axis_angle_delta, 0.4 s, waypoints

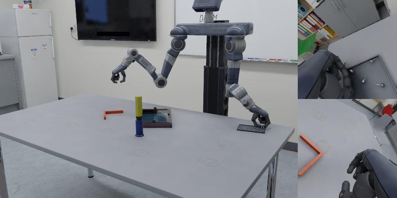R 422 -489 188, 0 0 -100, 82 -57 -1, 8, tips 17 30 107, 18 63 108, 7 43 74, -10 40 66, -21 39 60. L 282 461 1, -2 6 -100, 40 -92 -7, 0, tips 18 -41 104, 19 -56 108, 6 -44 68, -10 -41 61, -22 -40 55. Base. Camera 1988 941 602, -78 -58 -24, -59 80 -2

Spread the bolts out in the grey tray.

right position: 0.0 0.0 0.0; rotation: -0.80 0.60 0.01 0.1; thumb: 0.0 0.0 0.0; middle: 0.0 0.0 0.0; ring: 0.0 0.0 0.0; little: 0.0 0.0 0.0
left position: 1.6 -2.4 -0.3; rotation: -0.90 0.34 -0.29 0.3; thumb: 0.0 0.0 0.1; index: 0.0 0.1 -0.1; middle: 0.0 0.0 0.0; ring: 0.0 0.0 0.0; little: 0.0 0.0 0.0
base: 0.0 0.0 0.0
